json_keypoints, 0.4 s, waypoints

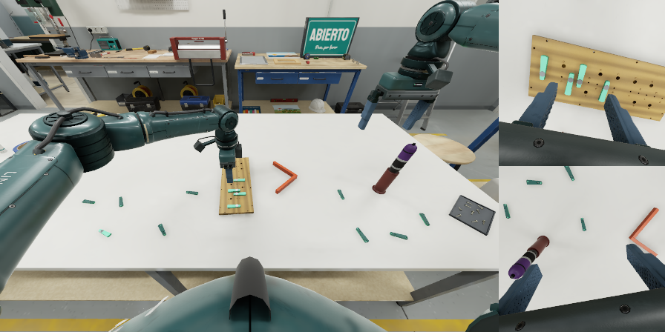R 530 -362 322, 0 0 -100, 2 100 0, 110. L 554 70 118, 1 0 -100, 100 7 1, 62. Base. Head 0 42. Camera 113 0 546, 74 0 -67, 0 -100 0
{"right": {"points": [530.3, -361.9, 441.5, 528.8, -427.4, 321.8, 530.8, -297.4, 321.2]}, "left": {"points": [553.0, 69.9, 237.7, 594.7, 72.9, 118.1, 513.4, 67.2, 117.3]}, "base": [0.0, 0.0, 0.000], "head": [0.003, 0.733]}

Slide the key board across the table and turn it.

{"right": {"points": [530.5, -362.1, 441.7, 529.0, -427.6, 321.9, 531.0, -297.6, 321.4]}, "left": {"points": [552.6, 69.9, 170.7, 574.9, 71.5, 50.9, 532.5, 68.5, 50.6]}, "base": [-0.1, -0.2, 0.000]}
